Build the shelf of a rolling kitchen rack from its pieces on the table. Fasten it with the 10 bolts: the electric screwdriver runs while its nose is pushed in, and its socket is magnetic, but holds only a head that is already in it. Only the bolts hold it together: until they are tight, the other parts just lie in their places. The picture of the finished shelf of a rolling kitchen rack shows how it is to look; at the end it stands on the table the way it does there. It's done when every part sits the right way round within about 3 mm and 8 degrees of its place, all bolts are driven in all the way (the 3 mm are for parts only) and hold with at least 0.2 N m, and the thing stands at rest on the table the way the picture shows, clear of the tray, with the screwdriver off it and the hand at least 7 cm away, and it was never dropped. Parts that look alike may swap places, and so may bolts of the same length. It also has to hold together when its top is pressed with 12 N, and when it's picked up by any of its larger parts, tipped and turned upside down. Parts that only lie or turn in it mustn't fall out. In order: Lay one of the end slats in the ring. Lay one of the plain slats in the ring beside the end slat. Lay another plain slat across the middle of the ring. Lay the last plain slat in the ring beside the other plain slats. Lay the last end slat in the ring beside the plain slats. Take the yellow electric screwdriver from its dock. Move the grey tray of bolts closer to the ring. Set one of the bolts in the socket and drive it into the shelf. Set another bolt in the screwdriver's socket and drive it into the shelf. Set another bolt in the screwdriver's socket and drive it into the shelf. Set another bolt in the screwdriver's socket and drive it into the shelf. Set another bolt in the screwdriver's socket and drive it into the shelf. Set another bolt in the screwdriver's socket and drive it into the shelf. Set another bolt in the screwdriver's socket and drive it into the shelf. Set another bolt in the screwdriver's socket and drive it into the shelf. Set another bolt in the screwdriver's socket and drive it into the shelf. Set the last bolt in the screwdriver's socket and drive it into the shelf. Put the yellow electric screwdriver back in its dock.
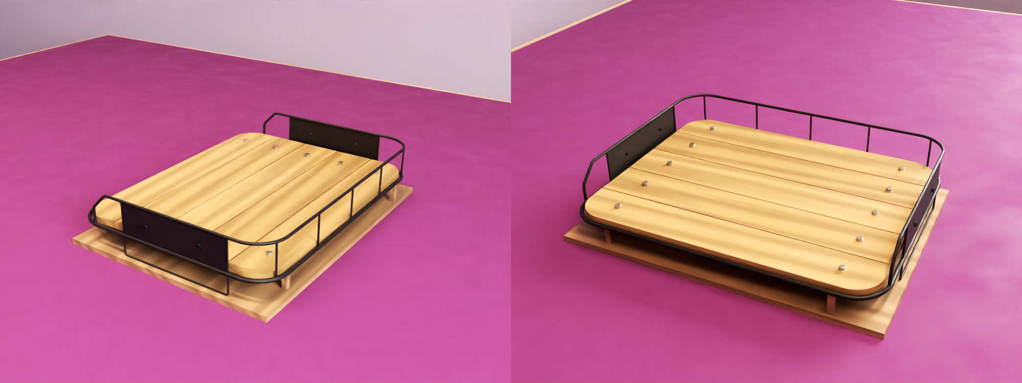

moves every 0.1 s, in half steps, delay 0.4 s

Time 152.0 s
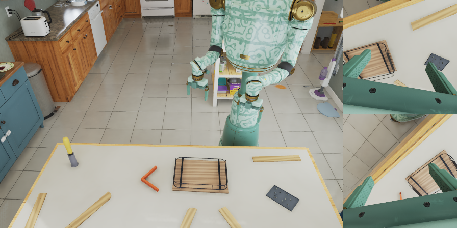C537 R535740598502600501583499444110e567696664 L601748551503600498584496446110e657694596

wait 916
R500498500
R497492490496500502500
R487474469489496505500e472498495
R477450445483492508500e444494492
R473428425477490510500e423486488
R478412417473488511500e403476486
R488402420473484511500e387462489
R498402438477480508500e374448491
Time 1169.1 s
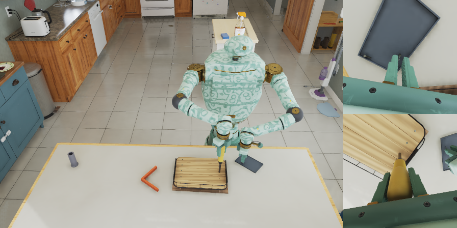C537 R565781518500600502575499566034e507724564 L604828544498600496462496408009e669748559

R498510500 L506516499
L502514498500498500500
L500508498
L500502498
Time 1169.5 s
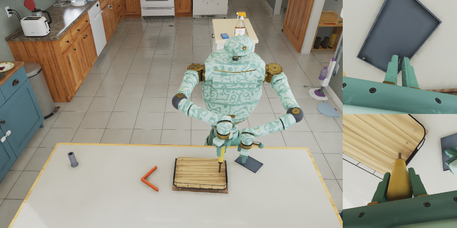C537 R565781518500600501575499566034e507724564 L605829544499600496464496407009e670749559

L500500500500500500497
hold
hold
L504498500
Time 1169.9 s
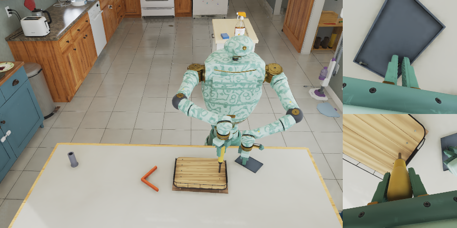C537 R565781518500600502575499566034e507724564 L606833544499600496467496406009e670751560

R498510502 L510498501
L514498503
R500510500 L514498503500500500505
L508500501
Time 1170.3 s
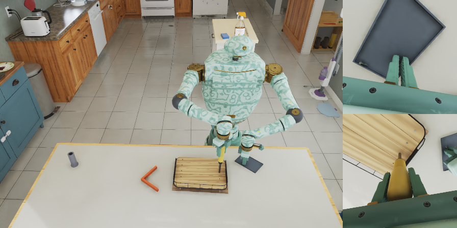C537 R565781518500600502575499566034e507724564 L606833544499600496467496406006e670751560

hold
L500494500
L500486500
R498510502 L494482501
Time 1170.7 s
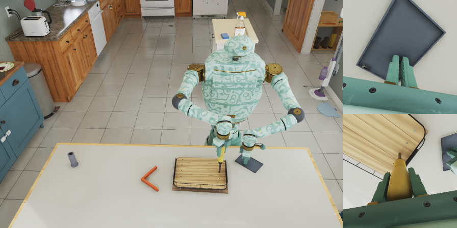C537 R565782518500600501575499566034e507725564 L608832544499600496467496406006e673750561

L483480508
L477484510500500500503
L481492506
L490496503500500500495
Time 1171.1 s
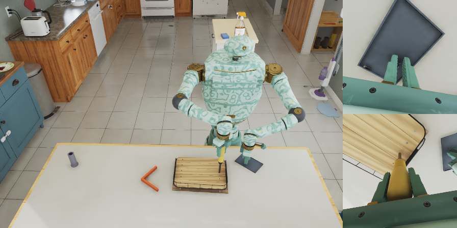C537 R565782518500600502575499566034e507725564 L609831544499600496467496406011e674749560

R498510500
L498500500
hold
hold
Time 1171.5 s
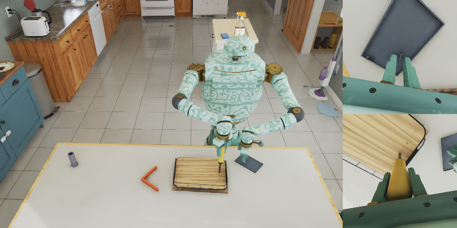C537 R565782518500600501575499566034e507725564 L605828546499600496467496406014e671748559

R500510500
hold
R498510502
hold
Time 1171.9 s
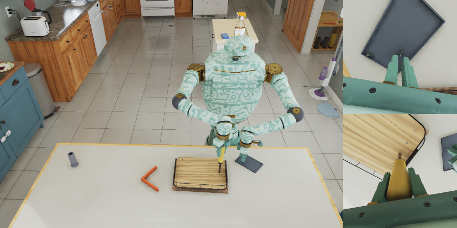C537 R565782518500600502575499566034e507725564 L604828546499600496467496406009e670748559

hold
R498510500
hold
hold
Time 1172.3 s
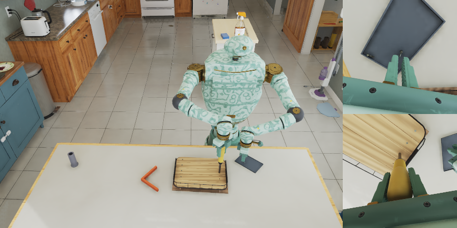C537 R565782518500600502575499566034e507725564 L604828546499600496467496406009e670748559

hold
hold
hold
hold
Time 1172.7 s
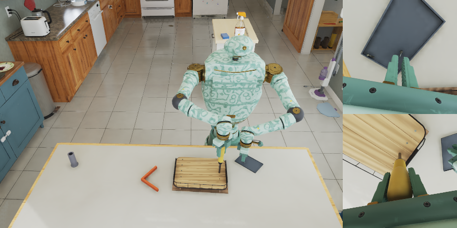C537 R565782518500600502575499566034e507725564 L604828546499600496467496406009e670748559

hold
hold
hold
hold
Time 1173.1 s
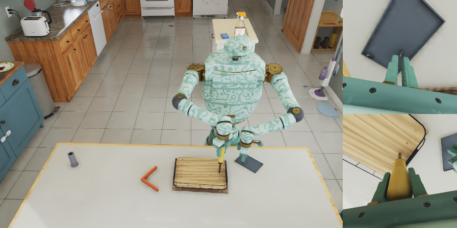C537 R565782518500600502575499566034e507725564 L604828546499600496467496406009e670748559

hold
hold
hold
hold
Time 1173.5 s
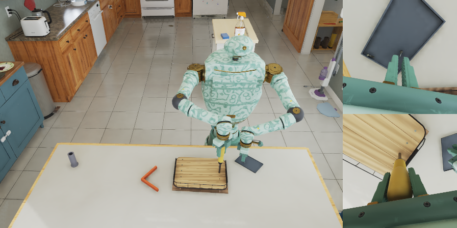C537 R565782518500600502575499566034e507725564 L604828546499600496467496406009e670748559

hold
hold
hold
hold
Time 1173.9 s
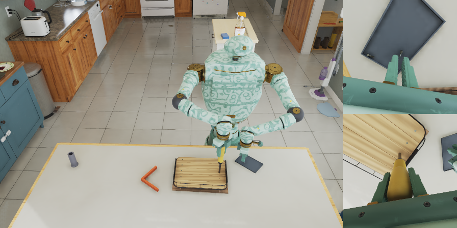C537 R565782518500600502575499566034e507725564 L604828546499600496467496406009e670748559

hold
hold
hold
hold
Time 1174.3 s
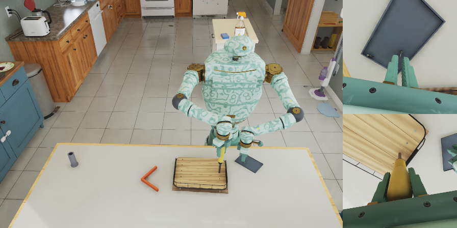C537 R565782518500600502575499566034e507725564 L604828546499600496467496406009e670748559

hold
hold
hold
hold
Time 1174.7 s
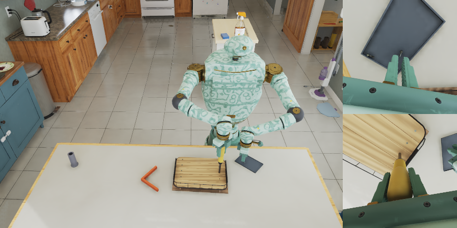C537 R565782518500600502575499566034e507725564 L604828546499600496467496406009e670748559

hold
hold
hold
hold
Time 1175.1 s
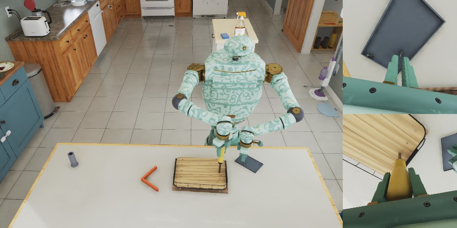C537 R565782518500600502575499566034e507725564 L604828546499600496467496406009e670748559

hold
hold
hold
hold
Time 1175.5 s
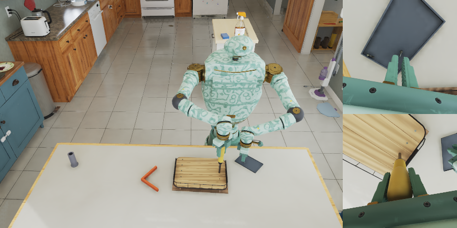C537 R565782518500600502575499566034e507725564 L604828546499600496467496406009e670748559

hold
hold
hold
hold
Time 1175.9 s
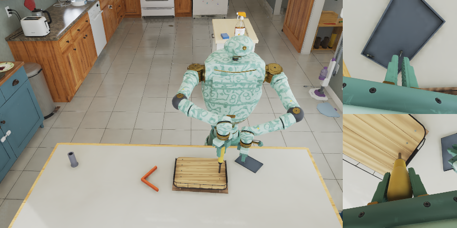C537 R565782518500600502575499566034e507725564 L604828546499600496467496406009e670748559

hold
hold
hold
hold
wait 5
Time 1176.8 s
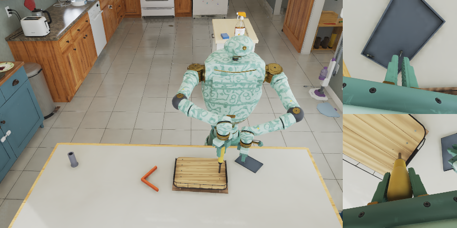C537 R565782518500600502575499566034e507725564 L604828546499600496467496406009e670748559

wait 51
L498506500502502500500
L498512500502506500500
L498516500500506500500
L500518500500504500500
L500516500
L500512500
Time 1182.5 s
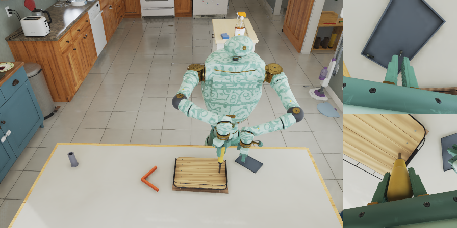C537 R565782518500600502575499566034e507725564 L604828546498600497466496406009e670748559

L500506500
hold
L498500500500500500503
L500500500500500500503
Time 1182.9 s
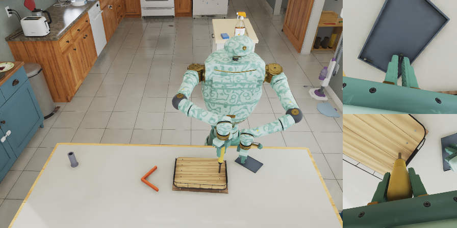C537 R565782518500600502575499566034e507725564 L604832546498600497463497407009e669751560

L500500500500500500497
hold
hold
L504500498
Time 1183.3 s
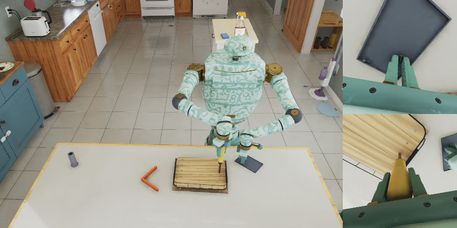C537 R565782518500600502575499566034e507725564 L604833546498600497463497407009e669751560

L509500495
hold
L502500498
hold
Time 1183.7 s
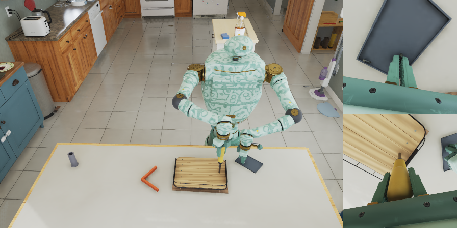C537 R565782518500600502575499566034e507725564 L604833546498600497463496407005e669751560

hold
hold
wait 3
L500500500500500500497
hold
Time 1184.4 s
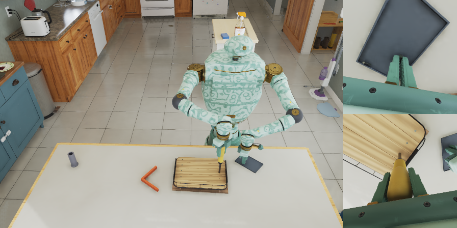C537 R565782518500600502575499566034e507725564 L605833545498600497463496407005e670751560

hold
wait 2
L500490500
L500478500500502500504
L497464492490510503500
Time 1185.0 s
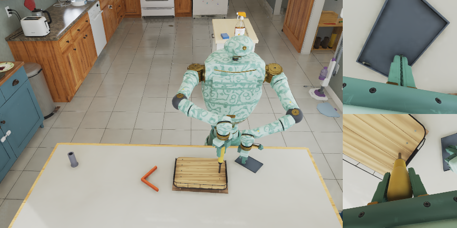C537 R565782518500600502575499566034e507725564 L605833545498600497463496407002e670751560

L492450481477522506500
L487456473463536506500
L481472464449548507500
R500512500 L480478460440554502500
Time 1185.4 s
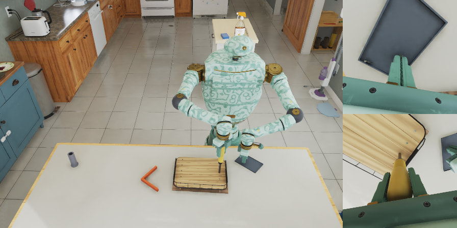C537 R565782518500600502575499566034e507725564 L605830545498600497462496407002e671750560

L480478460436554498500e512506505
L480476458435552491500
L480474458433548487500
L480476460432542481500
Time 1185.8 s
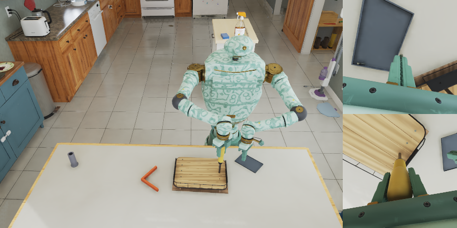C537 R565782518500600502575499566034e507725564 L602822538489595471441471425002e675747560

R498510502 L480474462428538477500
L481472464426534473500
L483470466427528471500e470512497
L483470470429520471500
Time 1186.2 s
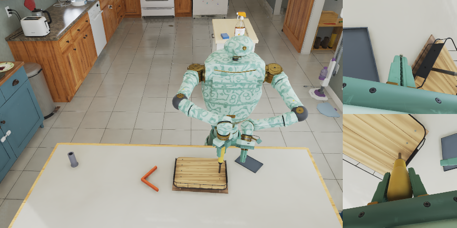C537 R565782518500600502575499566034e507725564 L598816527476573436417450474002e677748561

L485472472435514471500
L488480481450508477500
L491486487467504485500
L497494494485502492500
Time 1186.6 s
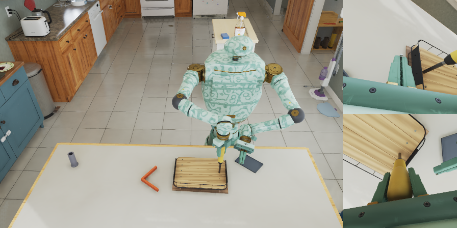C537 R565782518500600501575499566034e507725564 L594809519468542415408464517002e672751561

hold
L500500500
hold
hold
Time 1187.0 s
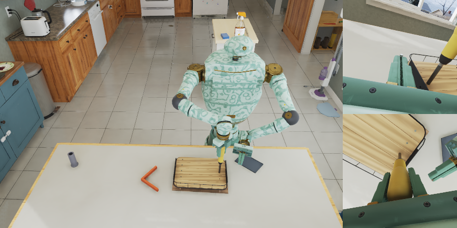C537 R565782518500600501575499566034e507725564 L591801513464507407407496535002e665755561

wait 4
R500504500
R500496502
R500484502
R498470502
R500442500
